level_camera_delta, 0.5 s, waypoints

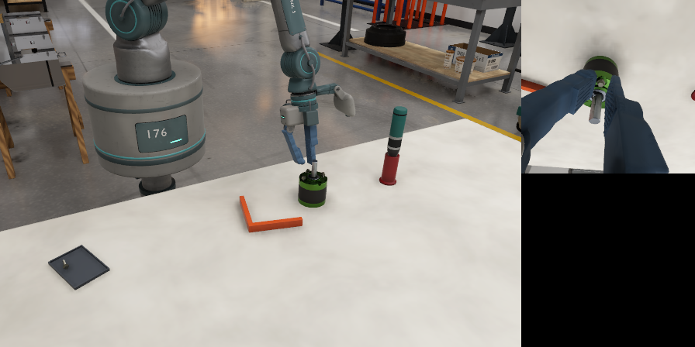R 131 537 999, 13 97 -21, 94 -5 35, 16. Base. Camera 635, 0 50 87, 100 -1 0

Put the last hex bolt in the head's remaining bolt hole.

R310487463503476553529
